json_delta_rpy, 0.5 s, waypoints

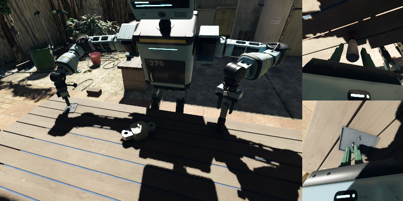R 348 -651 34, 0 0 -100, 62 78 0, 11. L 343 373 162, 0 0 -100, -50 -86 0, 53. Base. Camera 1108 221 690, -79 -26 -55, -28 96 -4

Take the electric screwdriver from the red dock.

{"right": {"position": {"x": -0.1, "y": 0.8, "z": 0.6}, "rotation": {"roll": 0.2, "pitch": 0.0, "yaw": 0.0}}, "left": {"position": {"x": 0.0, "y": 0.0, "z": -26.0}, "rotation": {"roll": -0.3, "pitch": 0.1, "yaw": -0.1}}, "base": {"forward": 0.0, "left": -0.4, "turn_left": 0.0}}
